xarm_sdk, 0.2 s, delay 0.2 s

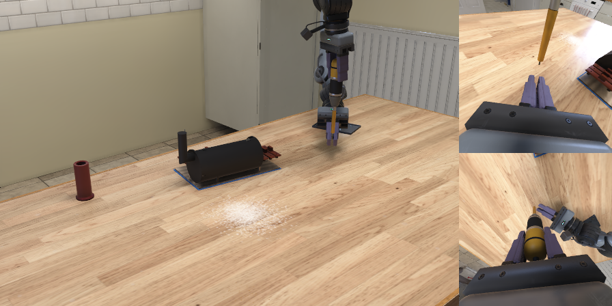R 481 2 274, 3 11 -99, -96 27 0, 36. L 460 22 66, 59 -68 -44, -76 -65 -1, 8. Base. Camera 1435 -1183 647, -71 59 -38, 64 77 -1
right.set_servo_cartesian([480.9, 1.6, 273.9, -180.0, 6.8, -105.4])
right.set_gripper_position(324)
left.set_servo_cartesian([460.3, 22.1, 65.9, -178.3, -63.9, -51.0])
left.set_gripper_position(68)
base.move(0.0, 0.0, 0.0)

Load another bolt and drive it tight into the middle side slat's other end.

right.set_servo_cartesian([440.9, -57.6, 313.7, -180.4, 12.4, -103.4])
right.set_gripper_position(0)
left.set_servo_cartesian([427.9, 69.5, 55.6, -177.2, -43.0, -52.2])
left.set_gripper_position(79)
base.move(0.0, 0.1, 0.0)
